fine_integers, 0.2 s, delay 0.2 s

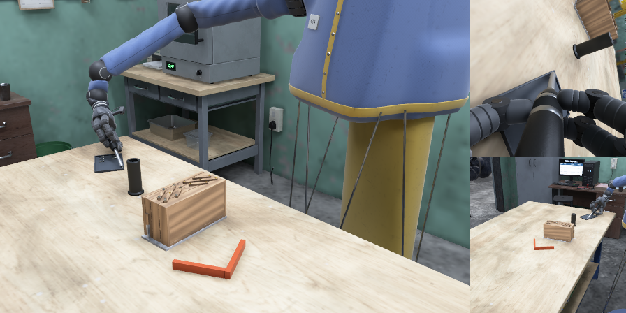R 712 -429 49, -2 88 -47, 46 43 78, 16, tips 0 -24 159, 15 18 158, -15 11 159. Base. Camera 939 1100 593, -39 -85 -37, -91 41 0
71212,-42851,4891,-5778,-24220,-14454,1593,0,-2415,15918,1517,1763,15757,-1517,1094,15935,0,0,0

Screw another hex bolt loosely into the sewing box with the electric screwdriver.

71777,-43381,5789,-5812,-24240,-14388,90,0,-1257,15381,1517,471,15247,-1517,410,15414,-2,0,0
